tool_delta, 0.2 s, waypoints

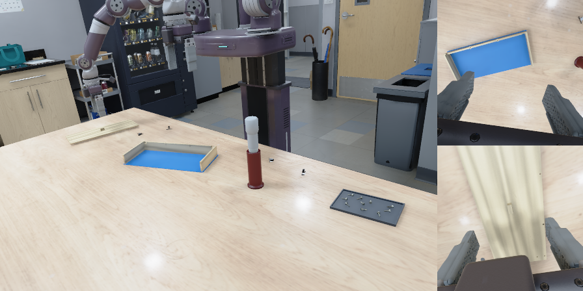R -584 385 1445, 1 100 0, -54 0 84, 94. L -133 162 1059, 0 100 0, 68 0 -74, 94. Base. Camera 487, -4 39 92, 99 10 0

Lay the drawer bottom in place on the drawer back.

R500501503500501500460 L500500500500500500500 B500500500
